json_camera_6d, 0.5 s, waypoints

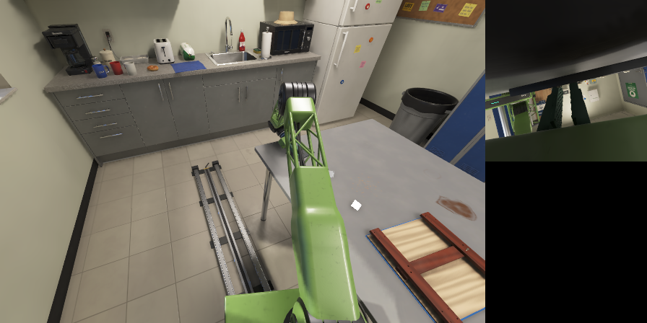R 331 -32 1137, 49 83 -26, 83 -37 41, 14. Base. Head -5 42. Camera 748, 0 -74 -67
{"arm": {"position": [0.331, -0.032, 1.137], "rotation": [-0.246, 0.415, 0.876, 0.835, -0.368, 0.409], "gripper": 0.014}, "base": [0.000, 0.000, 0.000], "head": [-0.089, 0.733]}

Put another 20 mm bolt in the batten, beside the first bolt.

{"arm": {"position": [0.331, -0.030, 1.139], "rotation": [-0.256, 0.413, 0.874, 0.830, -0.370, 0.417], "gripper": 0.000}, "base": [0.000, 0.000, 0.000], "head": [-0.086, 0.734]}
